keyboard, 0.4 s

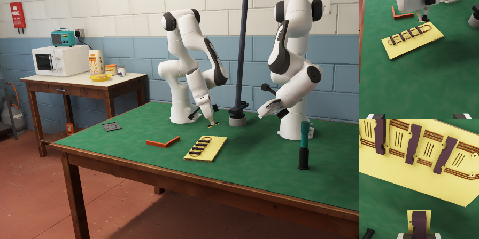R 128 598 1789, 31 93 -19, 8 18 98, 12. L 347 481 1512, -48 68 55, 76 1 65, 71. Camera 729, -2 30 95, 100 7 0

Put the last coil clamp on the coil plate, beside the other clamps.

R> a13 f23 w31 i9 e10 j10 x12 L> d31 r7 s17 k14 e6 l6 x3
